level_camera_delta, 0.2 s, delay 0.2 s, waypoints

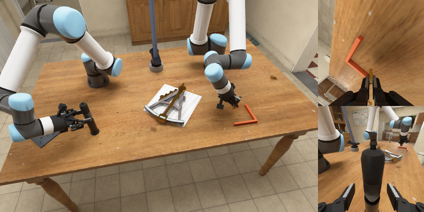R -393 723 637, 72 35 61, 65 0 -76, 68. L 381 777 755, 55 83 8, -66 37 66, 6. Camera 1625, -2 72 69, 100 3 0

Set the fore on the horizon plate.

R500500500500500501500 L415494532461495508494
